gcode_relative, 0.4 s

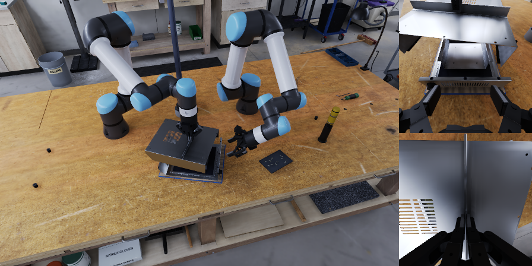R 418 -37 189, 1 1 -100, 53 85 2, 2. L 472 146 120, -30 -72 -62, -92 38 1, 85. Camera 1235 -184 999, -71 17 -69, 25 97 -2

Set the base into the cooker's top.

T1 G91 G1 X-3.4 Y30.7 Z-18.8 A0.1 B-0.2 C8.9 S0.0
